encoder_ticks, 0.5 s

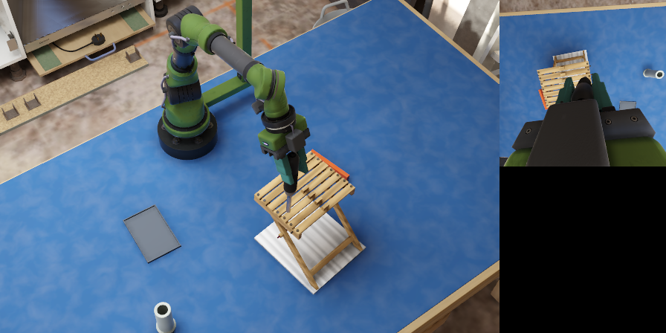R joints 18 14 21 68 -30 92 -34, 482 -4 388, 39 5 -92, 15 -99 1, 32. Camera 1139 -574 1605, -48 33 -81, 57 82 0
2250,2204,2285,2820,1705,3089,1664,32

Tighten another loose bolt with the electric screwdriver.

2265,2208,2279,2824,1717,3079,1648,0
